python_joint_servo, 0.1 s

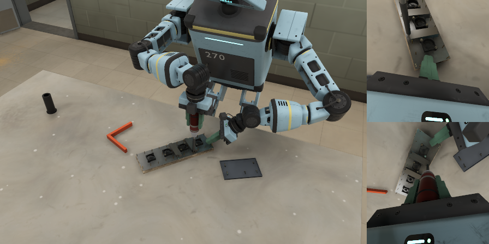R joints 114 7 -81 80 -95 98 -108, 521 20 170, 0 -1 -100, -1 100 -1, 36. L joints 84 49 -85 119 -124 34 4, 444 58 30, 27 -70 -66, -94 -35 -1, 0. Torso joints 387. Base. Camera 1352 357 921, -70 -32 -64, -42 91 0
right.servo_j([1.998, 0.118, -1.413, 1.398, -1.663, 1.709, -1.889])
right.gripper.move(0.036)
left.servo_j([1.460, 0.848, -1.486, 2.081, -2.168, 0.594, 0.077])
left.gripper.move(0.000)
torso.move(0.387)
base.move(0.000, 0.000, 0.000)

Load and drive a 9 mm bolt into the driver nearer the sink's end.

right.servo_j([1.999, 0.116, -1.413, 1.393, -1.663, 1.708, -1.893])
right.gripper.move(0.027)
left.servo_j([1.458, 0.845, -1.489, 2.075, -2.170, 0.599, 0.078])
